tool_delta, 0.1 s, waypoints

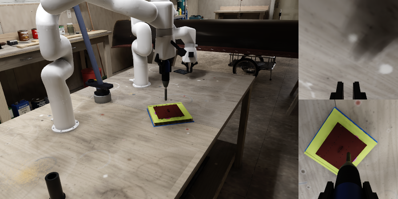R 62 297 1061, 0 100 1, -67 1 -74, 36. L 267 476 1633, -5 95 -30, 100 6 2, 12. Camera 555, -2 39 92, 100 4 0

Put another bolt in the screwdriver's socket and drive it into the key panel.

R500499499500500500484 L529491492496506470501
